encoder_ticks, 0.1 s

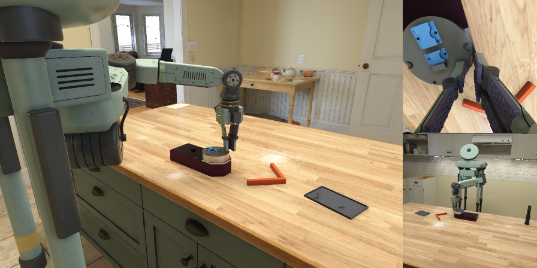R joints -54 107 96 94 74 83 -111, 760 68 855, 0 0 -100, 96 -29 0, 12. Torso joints 619. Base. Camera 0 -513 1222, 69 65 -32, 69 -73 -1
1431,3260,3146,3118,2889,2990,786,12,619,0,0,2048

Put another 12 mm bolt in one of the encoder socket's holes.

1439,3281,3157,3139,2925,2990,803,12,619,0,0,2048
